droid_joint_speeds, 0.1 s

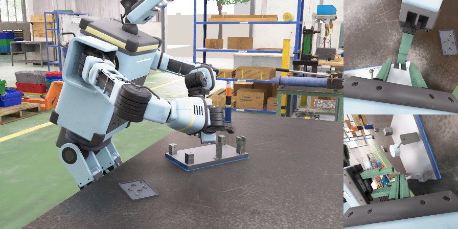R joints 94 46 -92 94 -41 62 -1, 427 -105 144, -37 78 -50, 22 -45 -86, 1. L joints 96 17 -87 112 59 -68 -148, 417 -85 159, 21 -46 -86, -91 -43 1, 45. Torso joints 440. Base. Camera 713 -1531 558, -27 94 -22, 96 27 0

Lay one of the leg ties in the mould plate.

[0.00, 0.00, 0.00, 0.00, 0.00, 0.00, 0.00, 1.00, -0.02, 0.01, -0.01, -0.02, -0.01, 0.02, -0.02, 0.96, 0.000, 0.000, 0.000, 0.00]
